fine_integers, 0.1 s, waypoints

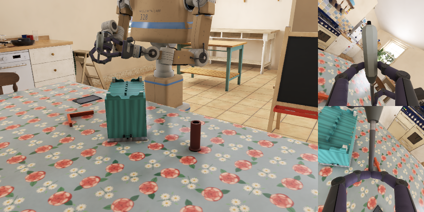R 454 -61 262, 65 30 -70, 66 -69 31, 0, tips 0 -8 130, 0 6 130. L 506 40 360, 73 -66 19, -55 -40 73, 23, tips 0 20 145, 0 -19 146. Base. Camera 1268 1015 494, -72 -61 -33, -64 77 -1
45404,-6143,26218,26133,12402,12180,0,0,-757,12988,0,578,13050,50564,3956,35966,15030,851,12883,2321,0,2035,14539,0,-1947,14607,0,0,0

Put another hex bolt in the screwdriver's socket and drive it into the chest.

45415,-6148,26245,26134,12405,12175,700,0,-1308,12987,0,1211,13041,50516,3928,36074,15125,912,12942,904,0,-454,13477,0,1971,12264,2,2,0
